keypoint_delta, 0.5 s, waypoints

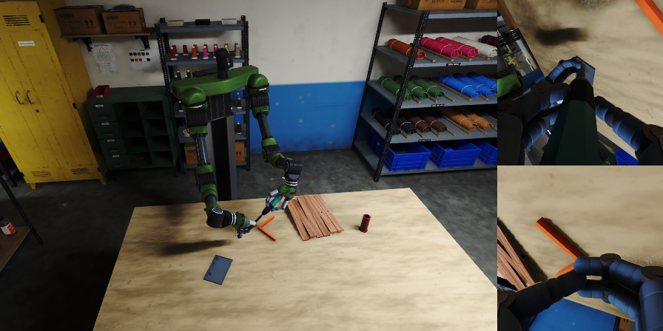R -11 1126 1045, 42 84 34, -90 43 5, 0, tips 0 -3 128, 12 3 130, -12 3 131. L 98 1020 1101, -73 61 -32, 69 66 -30, 18, tips 0 18 144, 12 -17 146, -12 -17 146. Base. Camera 2000, -1 57 82, 100 1 0

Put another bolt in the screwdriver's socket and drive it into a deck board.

R500498501503498503495501503t500505497i500494498m500494497 L500499501490490504511510495t500478490i500522490m500519491 B500500500
